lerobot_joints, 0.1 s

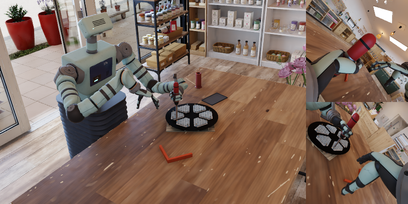R joints 71 49 -36 110 94 -101 60, 542 -100 217, 1 0 -100, 82 57 1, 81, tips 13 -11 103, 18 87 105, 3 89 105. L joints 41 18 -4 89 112 -65 54, 574 44 205, -26 -96 7, -96 26 9, 0, tips 30 -53 87, 17 -30 59, 5 -30 57. Torso joints 184. Base. Camera 1442 -1170 1007, -55 68 -48, 80 60 -7
{"right_j1.pos": 71.2, "right_j2.pos": 49.4, "right_j3.pos": -35.8, "right_j4.pos": 110.1, "right_j5.pos": 94.1, "right_j6.pos": -100.9, "right_j7.pos": 60.3, "right_grip.pos": 100, "right_thumb_x.pos": 13.0, "right_thumb_y.pos": -10.5, "right_thumb_z.pos": 103.0, "right_index_x.pos": 17.6, "right_index_y.pos": 87.4, "right_index_z.pos": 104.8, "right_middle_x.pos": 3.1, "right_middle_y.pos": 89.1, "right_middle_z.pos": 105.3, "left_j1.pos": 40.7, "left_j2.pos": 18.1, "left_j3.pos": -3.9, "left_j4.pos": 88.6, "left_j5.pos": 111.8, "left_j6.pos": -65.4, "left_j7.pos": 54.3, "left_grip.pos": 0, "left_thumb_x.pos": 29.9, "left_thumb_y.pos": -53.1, "left_thumb_z.pos": 86.6, "left_index_x.pos": 16.5, "left_index_y.pos": -30.0, "left_index_z.pos": 58.9, "left_middle_x.pos": 4.6, "left_middle_y.pos": -29.9, "left_middle_z.pos": 57.4, "t1.pos": 184.4, "forward.pos": 0.0, "left.pos": 0.0, "turn_left.pos": 0.0}

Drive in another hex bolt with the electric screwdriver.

{"right_j1.pos": 71.2, "right_j2.pos": 49.4, "right_j3.pos": -35.8, "right_j4.pos": 110.1, "right_j5.pos": 94.1, "right_j6.pos": -100.9, "right_j7.pos": 60.3, "right_grip.pos": 100, "right_thumb_x.pos": 13.2, "right_thumb_y.pos": -10.6, "right_thumb_z.pos": 103.0, "right_index_x.pos": 17.6, "right_index_y.pos": 88.8, "right_index_z.pos": 104.0, "right_middle_x.pos": 3.1, "right_middle_y.pos": 89.3, "right_middle_z.pos": 105.2, "left_j1.pos": 40.5, "left_j2.pos": 18.0, "left_j3.pos": -3.9, "left_j4.pos": 88.3, "left_j5.pos": 111.8, "left_j6.pos": -65.5, "left_j7.pos": 53.5, "left_grip.pos": 0, "left_thumb_x.pos": 28.4, "left_thumb_y.pos": -55.5, "left_thumb_z.pos": 85.4, "left_index_x.pos": 17.6, "left_index_y.pos": -38.9, "left_index_z.pos": 47.9, "left_middle_x.pos": 4.9, "left_middle_y.pos": -38.3, "left_middle_z.pos": 48.7, "t1.pos": 184.5, "forward.pos": 0.2, "left.pos": -0.2, "turn_left.pos": 0.0}
